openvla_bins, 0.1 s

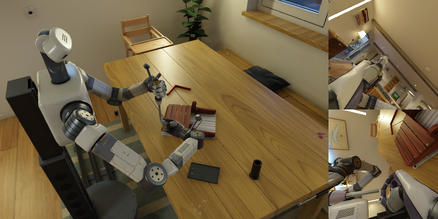R -26 52 1262, -94 -32 -6, -1 -15 99, 0, tips 18 41 106, 19 54 108, 6 45 62, -10 43 56, -22 42 51. L -62 -83 1097, -42 40 -82, -86 10 49, 0, tips 69 -93 80, 22 -49 86, 5 -42 81, -11 -41 78, -29 -45 74. Base. Camera 1037, -7 -77 -63

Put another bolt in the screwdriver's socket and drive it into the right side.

128 127 128 128 128 128 0 128 128 128 128 128 128 128 128 128 128 128 128 128 128 128 128 128 128 128 128 128 0 128 128 128 128 128 128 128 128 128 128 128 128 128 128 128 128 128 128
